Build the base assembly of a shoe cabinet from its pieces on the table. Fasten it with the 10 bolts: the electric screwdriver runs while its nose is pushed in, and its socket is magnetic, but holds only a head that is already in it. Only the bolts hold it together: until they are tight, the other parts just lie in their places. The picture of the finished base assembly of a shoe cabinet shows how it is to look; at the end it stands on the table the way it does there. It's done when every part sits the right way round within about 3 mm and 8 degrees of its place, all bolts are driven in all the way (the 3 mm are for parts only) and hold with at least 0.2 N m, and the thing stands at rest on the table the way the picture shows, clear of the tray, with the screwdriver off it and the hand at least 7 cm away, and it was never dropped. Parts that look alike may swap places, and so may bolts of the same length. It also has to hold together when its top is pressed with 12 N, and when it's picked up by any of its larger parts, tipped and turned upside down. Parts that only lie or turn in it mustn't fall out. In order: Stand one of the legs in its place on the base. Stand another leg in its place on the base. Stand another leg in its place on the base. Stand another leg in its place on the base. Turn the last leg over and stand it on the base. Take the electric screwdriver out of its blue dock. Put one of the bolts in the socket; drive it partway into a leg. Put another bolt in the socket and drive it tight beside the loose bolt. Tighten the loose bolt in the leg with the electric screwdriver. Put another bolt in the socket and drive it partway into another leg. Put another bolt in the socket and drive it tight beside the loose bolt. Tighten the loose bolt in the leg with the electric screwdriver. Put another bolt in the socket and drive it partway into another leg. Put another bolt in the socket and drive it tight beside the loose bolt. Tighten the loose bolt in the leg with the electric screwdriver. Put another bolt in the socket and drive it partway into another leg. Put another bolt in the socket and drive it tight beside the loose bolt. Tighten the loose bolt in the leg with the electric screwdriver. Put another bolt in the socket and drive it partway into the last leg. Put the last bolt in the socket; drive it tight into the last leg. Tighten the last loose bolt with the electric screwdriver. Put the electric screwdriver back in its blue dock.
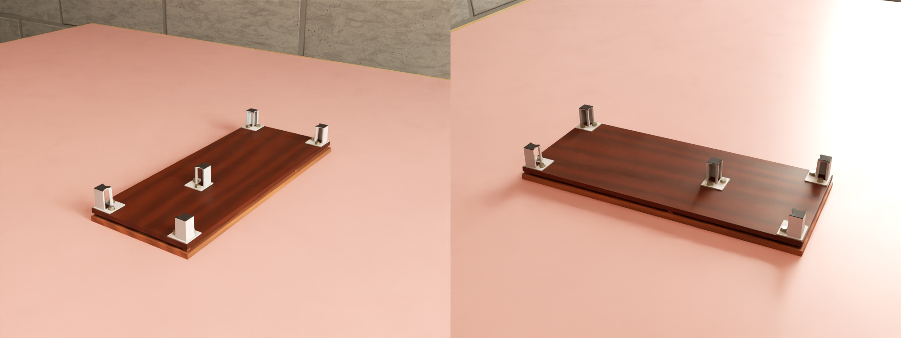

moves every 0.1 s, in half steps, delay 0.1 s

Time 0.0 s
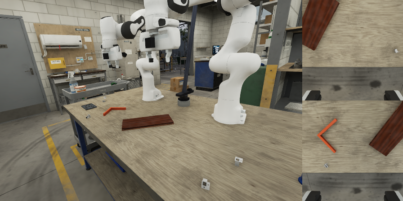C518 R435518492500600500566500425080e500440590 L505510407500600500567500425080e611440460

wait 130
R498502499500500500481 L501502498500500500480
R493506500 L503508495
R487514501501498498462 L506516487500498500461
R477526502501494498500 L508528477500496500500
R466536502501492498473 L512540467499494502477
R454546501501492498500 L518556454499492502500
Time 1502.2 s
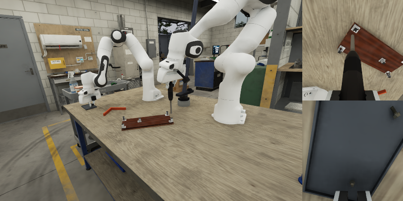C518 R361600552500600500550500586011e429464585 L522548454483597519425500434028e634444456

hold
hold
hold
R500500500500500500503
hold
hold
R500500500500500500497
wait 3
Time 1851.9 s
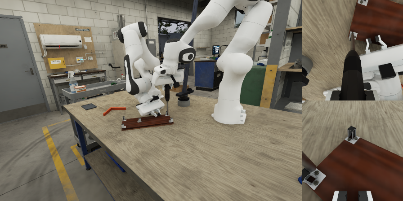C518 R504598470555555437425499434014e467461535 L519553473489596527407499462028e623441454

L501462498
L501476498
L498488499
hold
L500498500
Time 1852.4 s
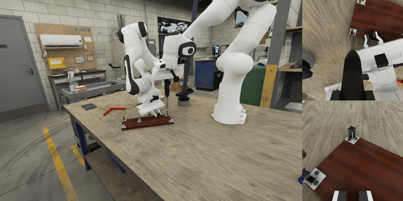C518 R504598470555555437425499434014e467461535 L519548473489596527407499462028e628442454

hold
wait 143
L499498497
R498500503 L500496488500494500500
R495490504502500501510 L501492477500486500500
R487474506502498501500 L502484456500478500500
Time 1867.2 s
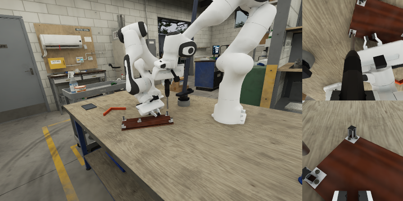C518 R503598471555556438425500434014e467461536 L520547471487596526409499458028e629442454

R476462511503494502530 L506478435500468500500
R460450522506488506500 L508472414500458500500
R447444535509480508527 L508468400498450499500
R433440545512468515500 L507464393498446499500
R425440554516458520500 L513464392498446499500
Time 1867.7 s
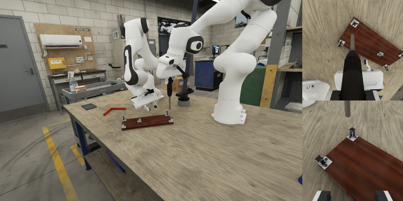C518 R494586476559561447433500426055e471452547 L521541451480596521428500430028e638445459

R420442558517452525500 L521466394498448499500
R420444560516450527500 L530468395498452499500
R423446564514448530500 L539472399498454499500
R423446567512448534500 L545476401498456499500
R422444566509448534500 L551482402498458499500
